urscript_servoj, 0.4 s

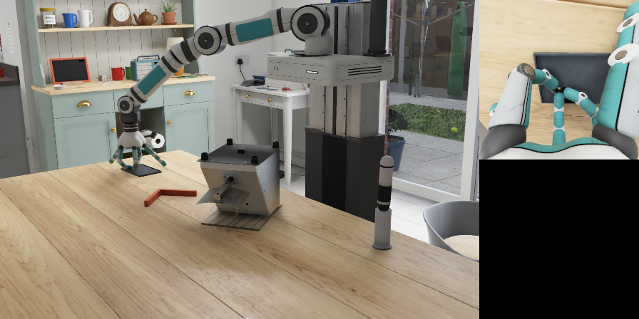R joints 50 92 38 0 49 -91, 499 -527 5, 0 0 -100, 75 66 -1, 16, tips 0 -16 133, 112 -37 130, 9 13 132, -9 13 133, -113 -37 129. Torso joints 835. Base. Camera 1339 1481 571, -54 -81 -24, -83 56 -2
servoj([0.8761, 1.6072, 0.6676, -0.0037, 0.8635, -1.5901])
rq_move(230)
set_thumb([0.000, -0.016, 0.133])
set_index([0.112, -0.037, 0.130])
set_middle([0.009, 0.013, 0.132])
set_ring([-0.009, 0.013, 0.133])
set_little([-0.113, -0.037, 0.129])
set_torso([0.835])
set_base([0.000, 0.000, 0.0000])

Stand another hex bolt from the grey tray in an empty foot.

servoj([0.8759, 1.6228, 0.6487, -0.0038, 0.8665, -1.5895])
rq_move(228)
set_index([0.113, -0.036, 0.129])
set_middle([0.010, 0.013, 0.133])
set_base([0.000, 0.000, -0.0001])
